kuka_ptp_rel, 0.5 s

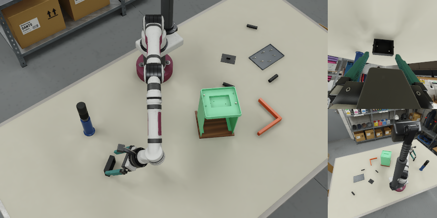R joints 36 73 45 -72 98 -87, 309 -427 827, -58 -41 -71, 58 -81 0, 80. Camera 898 -643 2135, -43 33 -84, 61 79 0

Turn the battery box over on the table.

PTP_REL {A1 0.12, A2 0.35, A3 0.22, A4 0.18, A5 -0.65, A6 0.60}
